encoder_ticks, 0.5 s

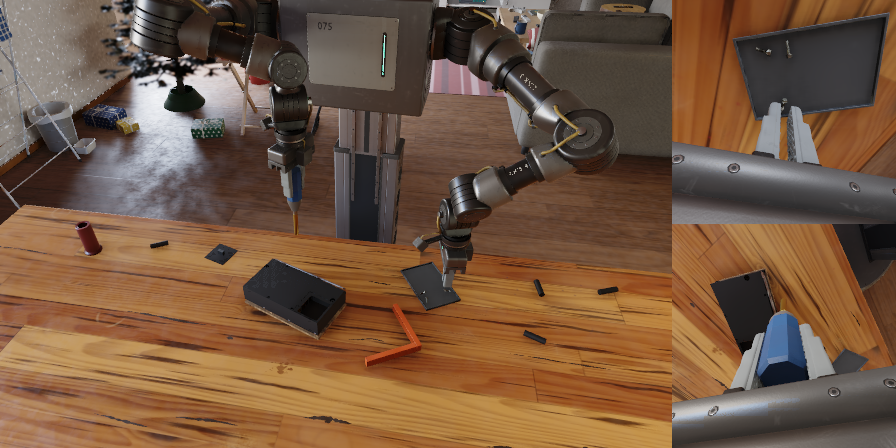R joints 106 7 -108 129 -69 3 136, 369 -76 277, 1 -1 -100, -96 29 -1, 34. L joints 74 44 -124 118 -53 -30 -99, 342 302 45, 0 0 -100, -97 -23 0, 9. Torso joints 827. Base. Camera 1225 274 892, -75 -22 -62, -27 96 -2
3254,2132,822,3510,1267,2081,3595,34,2895,2544,637,3390,1441,1708,924,9,827,0,0,2048

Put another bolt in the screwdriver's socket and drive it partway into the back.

3253,2102,832,3500,1266,2086,3593,0,2894,2546,637,3390,1443,1708,922,10,827,0,0,2048
